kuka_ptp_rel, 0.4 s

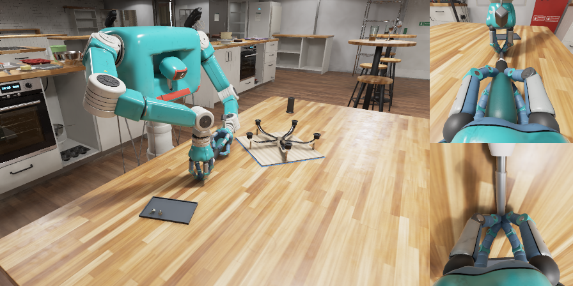R joints 61 50 -80 99 -108 71 -87, 431 -232 13, 0 -1 -100, 87 -50 0, 3, tips 0 -8 121, 8 0 121, 0 8 122, -9 0 121. L joints 24 22 -57 90 -76 17 -120, 387 -69 43, 25 -95 -19, -65 -31 69, 24, tips 0 16 122, 15 0 122, 0 -22 122, -22 0 122. Torso joints 448. Base. Camera 930 -890 512, -51 76 -41, 83 56 0

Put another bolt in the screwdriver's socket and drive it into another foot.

R: GRIP(25.5)
R: SET_thumb({thumb_x 0.0, thumb_y -7.2, thumb_z 0.5})
R: SET_index({index_x 8.9, index_y 0.0, index_z 1.3})
R: SET_middle({middle_x 0.0, middle_y 9.5, middle_z 1.3})
R: SET_ring({ring_x -8.7, ring_y 0.0, ring_z 2.0})
L: PTP_REL {A1 -0.81, A2 2.96, A3 0.31, A4 3.16, A5 0.07, A6 0.11, A7 0.92}
L: GRIP(9.4)
L: SET_middle({middle_x 0.0, middle_y 0.0, middle_z -1.0})
L: SET_ring({ring_x -0.6, ring_y -1.0, ring_z 0.1})
